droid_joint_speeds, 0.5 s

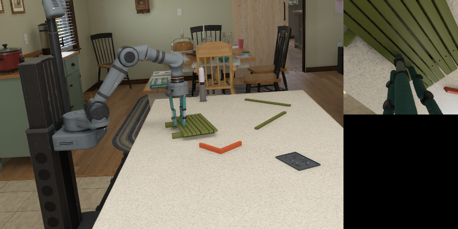R joints 35 -57 29 82 -28 83 -106, 561 40 56, 0 -7 -100, 96 27 -2, 35. Torso joints 554. Base. Camera 726 -1858 631, -10 96 -27, 99 8 -8

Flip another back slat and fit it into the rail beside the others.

[-0.03, 0.04, -0.04, -0.04, -0.04, 0.10, -0.05, 0.68, 0.000, 0.000, 0.000, 0.000]
